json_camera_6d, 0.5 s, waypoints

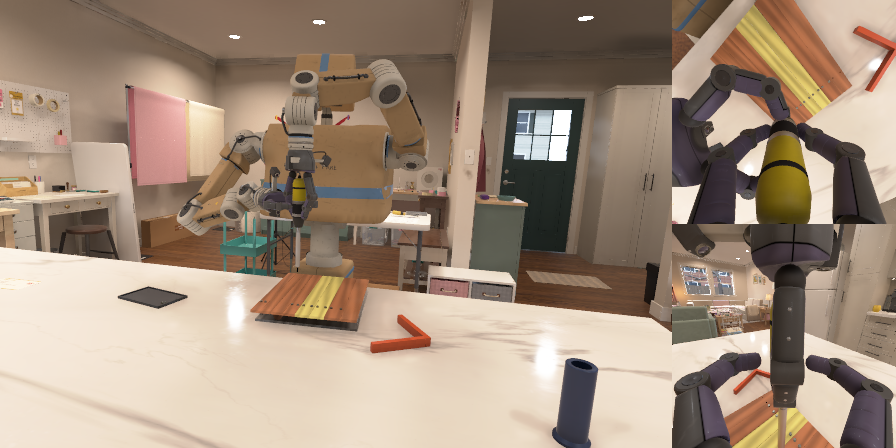R -82 -43 961, 65 14 -75, -76 8 -65, 46, tips 0 -32 130, 0 30 130. L -88 -28 969, -4 99 16, 65 15 -74, 25, tips 0 21 146, 0 -21 146. Base. Camera 378, 4 -99 -16
{"right": {"position": [-0.082, -0.043, 0.961], "rotation": [0.035, -0.986, -0.161, -0.760, 0.078, -0.645], "gripper": 0.046, "thumb": [0.000, -0.032, 0.130], "index": [0.000, 0.030, 0.130]}, "left": {"position": [-0.088, -0.028, 0.969], "rotation": [0.757, -0.074, 0.649, 0.652, 0.145, -0.744], "gripper": 0.025, "thumb": [0.000, 0.021, 0.146], "index": [0.000, -0.021, 0.146]}, "base": [0.000, 0.000, 0.000]}

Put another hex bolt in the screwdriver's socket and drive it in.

{"right": {"position": [-0.083, -0.042, 0.960], "rotation": [0.035, -0.986, -0.161, -0.760, 0.078, -0.645], "gripper": 0.035, "thumb": [0.000, -0.026, 0.130], "index": [0.000, 0.025, 0.130]}, "left": {"position": [-0.088, -0.029, 0.969], "rotation": [0.757, -0.074, 0.649, 0.652, 0.145, -0.744], "gripper": 0.010, "thumb": [0.000, -0.001, 0.137], "index": [0.000, 0.012, 0.129]}, "base": [0.000, 0.000, 0.000]}
